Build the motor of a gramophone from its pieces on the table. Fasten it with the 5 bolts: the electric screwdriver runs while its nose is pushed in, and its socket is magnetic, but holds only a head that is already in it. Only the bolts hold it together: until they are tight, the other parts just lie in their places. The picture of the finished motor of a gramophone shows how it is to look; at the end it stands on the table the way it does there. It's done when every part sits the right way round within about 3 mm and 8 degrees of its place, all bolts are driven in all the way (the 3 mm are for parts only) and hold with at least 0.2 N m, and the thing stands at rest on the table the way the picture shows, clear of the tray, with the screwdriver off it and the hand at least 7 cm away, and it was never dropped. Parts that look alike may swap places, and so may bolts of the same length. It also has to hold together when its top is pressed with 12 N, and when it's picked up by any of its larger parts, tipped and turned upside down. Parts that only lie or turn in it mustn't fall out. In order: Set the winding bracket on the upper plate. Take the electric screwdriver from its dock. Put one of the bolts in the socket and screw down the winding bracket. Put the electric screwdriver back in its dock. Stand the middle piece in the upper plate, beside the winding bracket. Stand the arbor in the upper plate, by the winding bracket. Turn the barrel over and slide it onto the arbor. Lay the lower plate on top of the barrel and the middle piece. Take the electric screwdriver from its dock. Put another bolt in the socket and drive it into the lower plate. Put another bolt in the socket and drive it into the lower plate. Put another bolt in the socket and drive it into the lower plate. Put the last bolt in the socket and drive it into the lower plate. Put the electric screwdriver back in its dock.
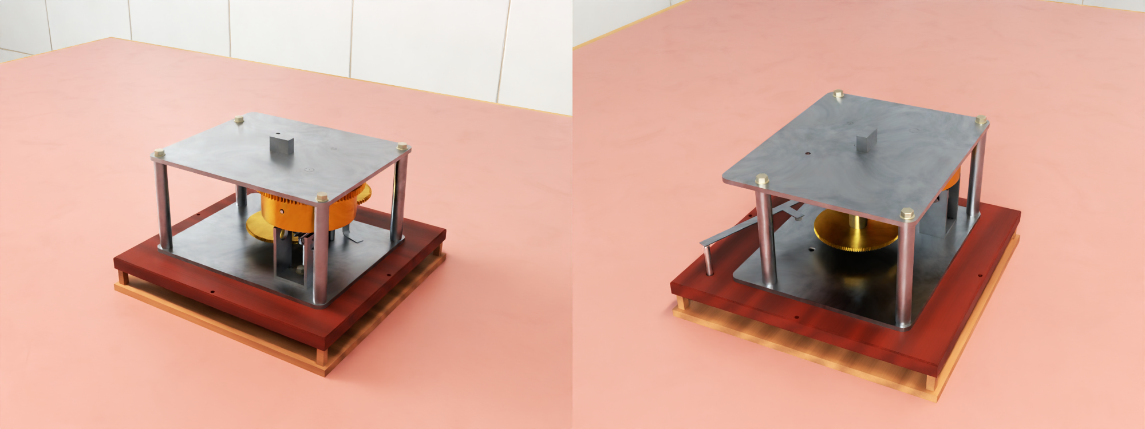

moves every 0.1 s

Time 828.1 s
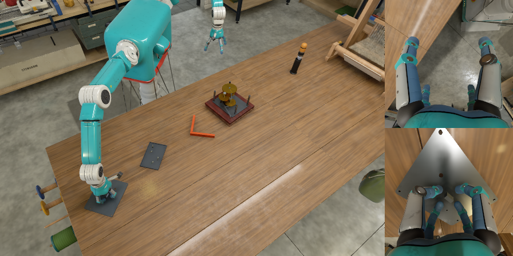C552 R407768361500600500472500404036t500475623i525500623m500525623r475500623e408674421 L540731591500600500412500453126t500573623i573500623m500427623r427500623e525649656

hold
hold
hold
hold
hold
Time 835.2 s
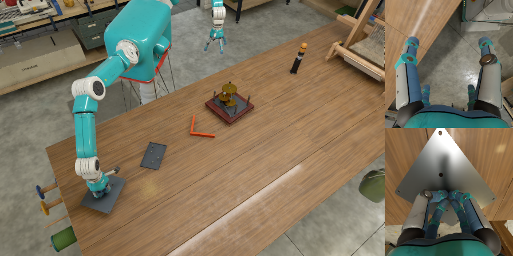C552 R407757361500600499473499404012t500488622i507500623m500513622r492500622e404667423 L540731591500600500412500453126t500573623i573500623m500427623r427500623e525649656

R500475499m501474482
R499485499m502474482
Rm502474482
Rm502474482
R500496501m502474482
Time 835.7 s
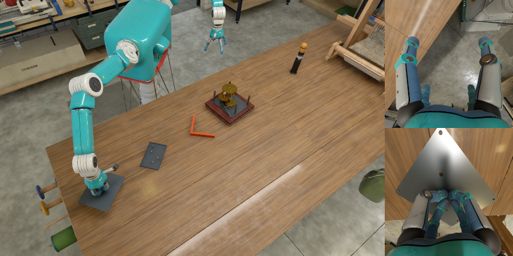C552 R407751360500600500472500404012t500488622i507500623m500513622r492500622e402664425 L540731591500600500411500453126t500573623i573500623m500427623r427500623e525649656

Rm502474482
Rm502474482
Rm502474482
Rm502474482
Rm502474482
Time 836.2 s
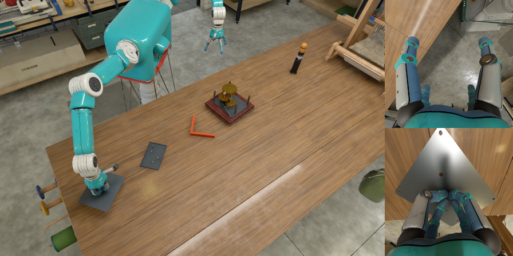C552 R407751360500600500472500404012t500488622i507500623m500513622r492500622e402664425 L540731591500600500412500453126t500573623i573500623m500427623r427500623e525649656

Rm502474482
Rm502474482
Rm502474482
Rm502474482
Rm502474482
Rm502474482
Rm502474482
Rm502474482
Rm502474482
